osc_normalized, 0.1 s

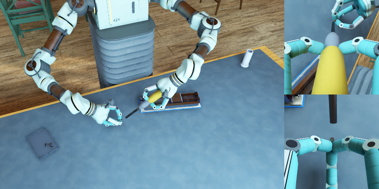R 521 -174 38, 20 74 -64, 75 -54 -38, 0, tips 0 -7 133, 6 5 133, -8 5 131. L 552 -44 159, -13 -71 -70, -18 -67 72, 24, tips 0 21 132, 17 -10 132, -17 -11 132. Base. Camera 1218 -331 986, -63 24 -73, 36 93 0

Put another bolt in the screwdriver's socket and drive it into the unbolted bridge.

[0.009, 0.023, 0.019, 0.000, 0.000, 0.000, 1.00, 0.000, 0.000, 0.000, 0.000, 0.000, 0.000, 0.000, 0.000, 0.000, 0.000, 0.000, 0.000, 0.000, 0.000, 0.000, 0.86, 0.000, 0.000, 0.000, 0.000, 0.000, 0.000, 0.000, 0.000, 0.000, 0.000, 0.000, 0.000]
